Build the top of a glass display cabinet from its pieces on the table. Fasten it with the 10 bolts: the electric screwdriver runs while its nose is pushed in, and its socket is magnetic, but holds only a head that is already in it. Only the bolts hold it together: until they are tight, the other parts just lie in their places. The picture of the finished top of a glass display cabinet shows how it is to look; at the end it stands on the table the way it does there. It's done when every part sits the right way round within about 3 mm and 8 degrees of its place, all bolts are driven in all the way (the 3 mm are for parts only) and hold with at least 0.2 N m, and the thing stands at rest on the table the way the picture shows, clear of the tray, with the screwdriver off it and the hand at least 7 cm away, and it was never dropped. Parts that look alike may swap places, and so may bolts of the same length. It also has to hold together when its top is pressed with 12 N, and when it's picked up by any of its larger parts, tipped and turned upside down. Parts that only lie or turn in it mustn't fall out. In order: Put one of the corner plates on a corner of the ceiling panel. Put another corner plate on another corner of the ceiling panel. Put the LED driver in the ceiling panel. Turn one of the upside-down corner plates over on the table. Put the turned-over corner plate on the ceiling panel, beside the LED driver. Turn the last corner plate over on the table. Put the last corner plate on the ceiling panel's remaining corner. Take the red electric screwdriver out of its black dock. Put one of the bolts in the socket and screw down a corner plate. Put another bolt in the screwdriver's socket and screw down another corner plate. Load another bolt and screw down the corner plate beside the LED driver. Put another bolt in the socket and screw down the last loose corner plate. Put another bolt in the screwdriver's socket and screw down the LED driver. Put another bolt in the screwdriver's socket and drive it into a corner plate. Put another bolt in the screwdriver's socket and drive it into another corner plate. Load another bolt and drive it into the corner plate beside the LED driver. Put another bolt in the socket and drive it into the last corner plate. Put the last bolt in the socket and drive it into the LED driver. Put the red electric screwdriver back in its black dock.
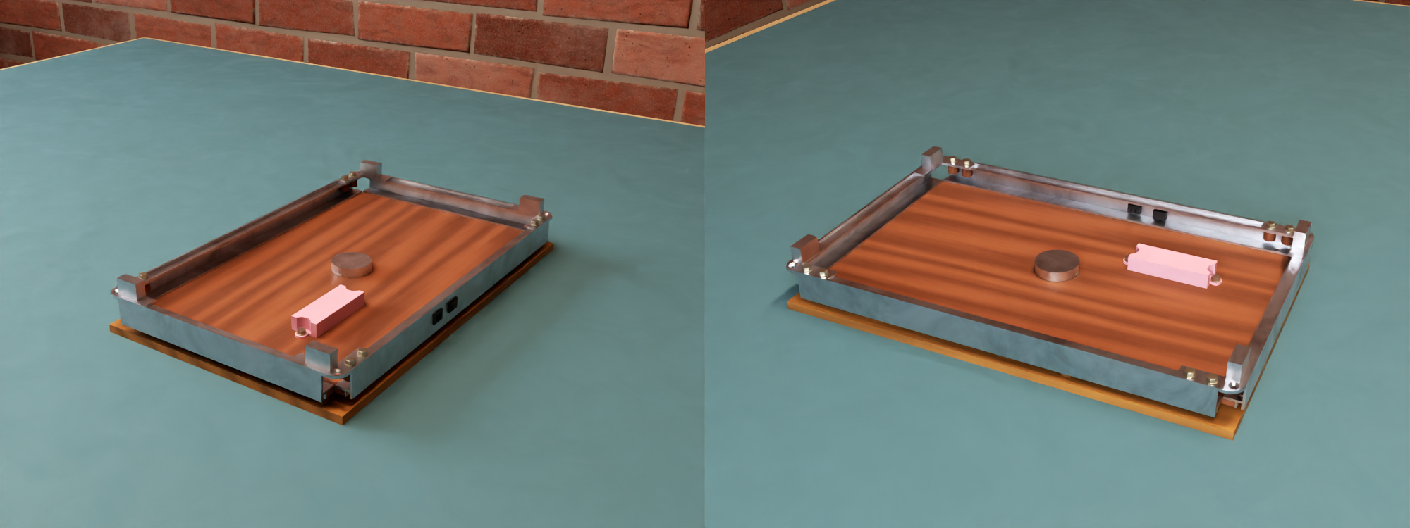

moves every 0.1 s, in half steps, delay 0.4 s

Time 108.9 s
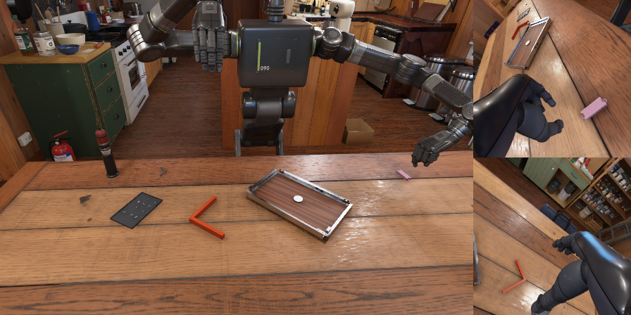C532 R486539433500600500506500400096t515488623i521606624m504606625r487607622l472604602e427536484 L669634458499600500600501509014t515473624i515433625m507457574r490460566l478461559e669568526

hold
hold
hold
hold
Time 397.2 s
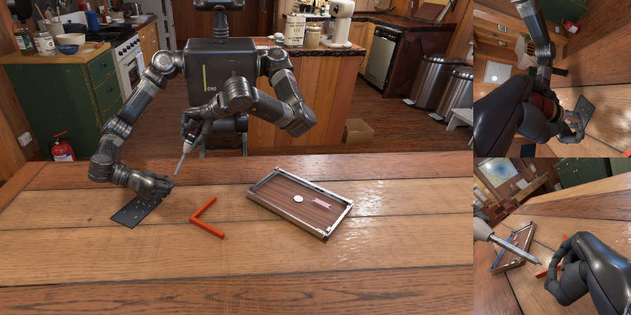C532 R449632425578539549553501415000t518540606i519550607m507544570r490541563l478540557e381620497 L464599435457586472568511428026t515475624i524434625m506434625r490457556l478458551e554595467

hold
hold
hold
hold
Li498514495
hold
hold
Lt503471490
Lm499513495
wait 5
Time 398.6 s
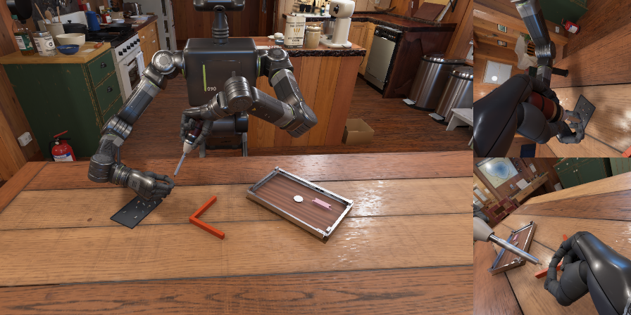C532 R449632425578539549553501415000t518540606i519550607m507544570r490541563l478540557e381620497 L464599435457586472568511428026t515475624i524434625m506434625r490457556l478458551e554595467

hold
hold
hold
hold
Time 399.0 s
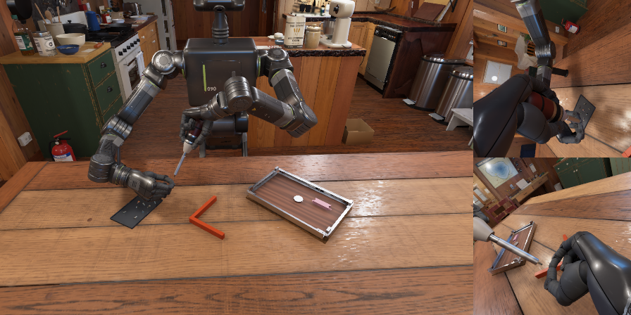C532 R449632425578539549553501415000t518540606i519550607m507544570r490541563l478540557e381620497 L464599435457586472568511428026t515475624i524434625m506434625r490457556l478458551e554595467

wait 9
R513498511496500503500i500501500m499500501r500500501l500500501 L514498507501498498500
R532500522493498510500t500497500i499505500m499500502r500500502 L534500516504496495500
R557502538487494518500t500494500i499509500l500500502e489496508 L561502529508490493500
R577504552482492524500t500494500i499510500m500500502r500500502 L581502539511486490500
R590506563479492530500i499507501m500500502 L595504543513484486500
R591506566478492532500r500499501l501499501 L594506545514484485500
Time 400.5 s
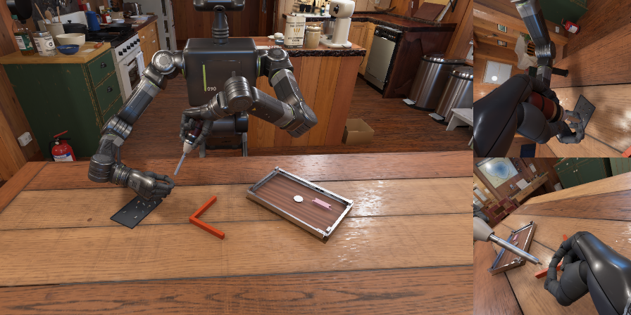C532 R450632426578540549553500415000t518540606i519550607m507544570r490541563l478540557e381620497 L464599435458586472568510428026t515475624i524434625m506434625r490457556l478458551e554595467

R591502566476492531500 L594506545514484485500
R590498567476492531500 L595506543516484485500m500512495
R591500568477492529500 L597508542516482485500
R591504568477492529500 L597510542516482485500
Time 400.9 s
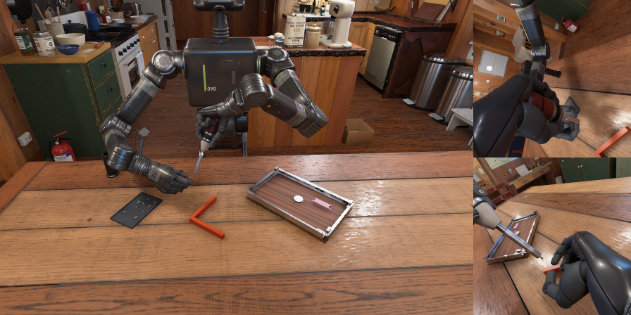C532 R463634435568556547557500418003t518534606i518560607m506544573r490541565l478540559e379620499 L479601442466591475575510435026t515475624i524434625m506434625r490457556l478458551e566598471

R592508566475492528500 L596512544514484485500e579490553
R591508566475492530500 L596508544514484485500
R591506566473492529500 L598508545514484485500
R590504567473492529500 L596508544516484485500
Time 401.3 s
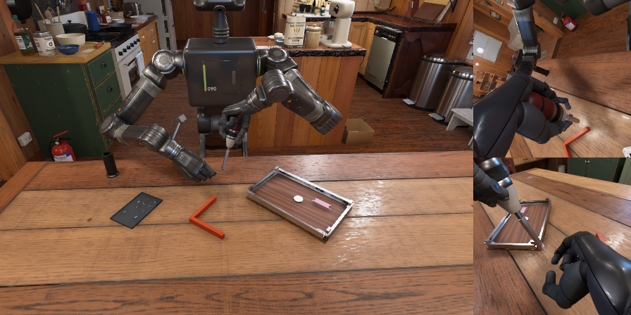C532 R482636449549578539562500422004t518533606i518561608m506544574r490540566l479539559e384620494 L500603452479596482584508446026t515475624i524434625m506434625r490457556l478458551e585598482

R591504566474492527500 L593510542516484485500
R590504563475492528500 L587508540513484486500
R582504555477492525500 L578508535511486487500
R570506549479492521500 L567510532510488489500
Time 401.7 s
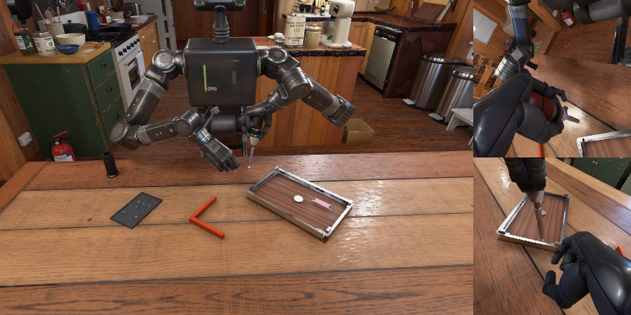C532 R497638460533590528566499425004t518533606i518561608m506544574r490540566l479539559e395623487 L518606459489599488589505455026t515475624i524434625m506434625r490457556l478458551e596596491

R548514539486494515500 L546516524509492491500
R525522523491498509500 L523526513
R507524508 L506526505
R499514502 L499514502
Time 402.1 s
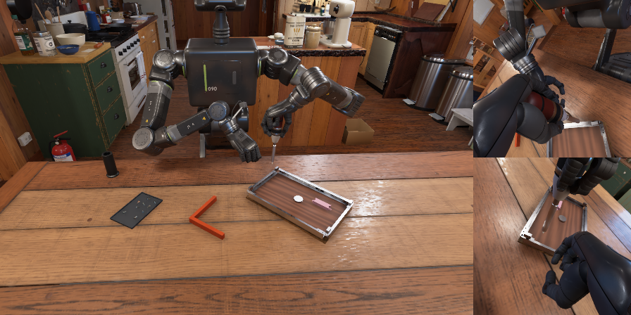C532 R516640473512599512571499429004t518533606i518561608m506544574r490540566l479539559e423625479 L538609468499600497594500467026t515475624i524434625m506434625r490457556l478458551e610592508

hold
hold
hold
L497496501500498500500
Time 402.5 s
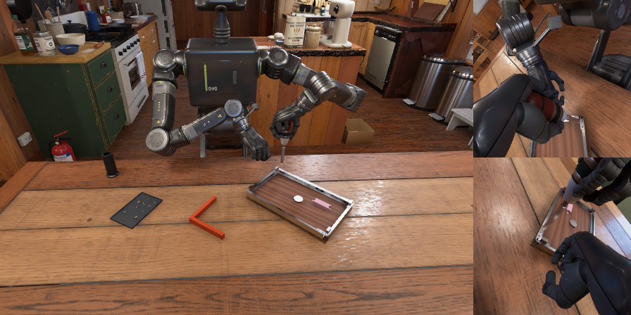C532 R521643477507600506572500430004t518533606i518561608m506544574r490540566l479539559e428626480 L543613471502600501595498469026t515475624i524434625m506434625r490457556l478458551e612592512

hold
hold
Lt502471490
hold
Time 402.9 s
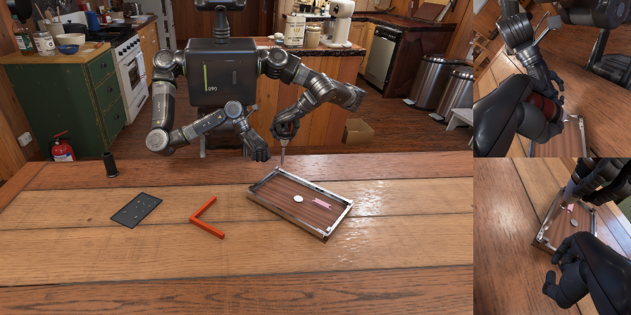C532 R521644476507600506572500430004t518533606i518561608m506544574r490540566l479539559e428626480 L543614471502600501595498469026t515475624i524434625m506434625r490457556l478458551e612592512

hold
hold
hold
hold
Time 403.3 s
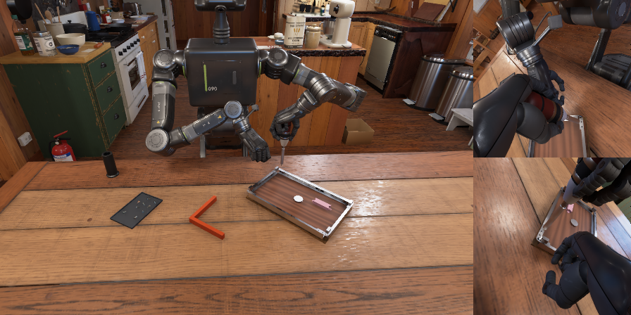C532 R521644476507600506572500430004t518533606i518561608m506544574r490540566l479539559e428626480 L543614471502600501595498470026t515475624i524434625m506434625r490457556l478458551e612592512

hold
hold
hold
hold
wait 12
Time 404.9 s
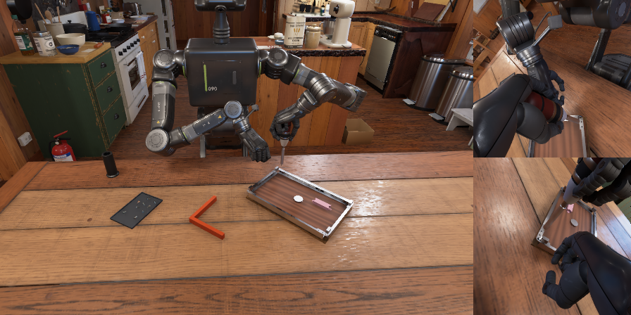C532 R521644476507600506572500430004t518533606i518561608m506544574r490540566l479539559e427626480 L543614471502600501595498470026t514475624i524434625m506434625r490457556l478458551e612592512

hold
hold
hold
hold
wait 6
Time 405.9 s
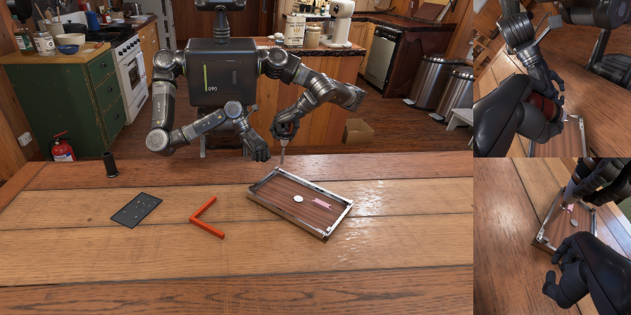C532 R521644476507600506572500430004t518533606i518561608m506544574r490540566l479539559e427626480 L543614471502600501595498470026t514475624i524434625m506434625r490457556l478458551e612592512

hold
Lt503471490
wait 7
L499504502
L498512504
L498516504
L496516503
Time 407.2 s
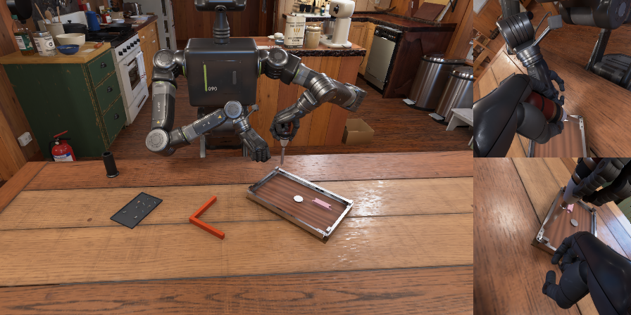C532 R521644476507600506572500430004t518533606i518561608m506544574r490540566l479539559e427626480 L543614471502600501595498470026t515475624i524434625m506434625r490457556l478458551e612592512

hold
L497502501
hold
hold
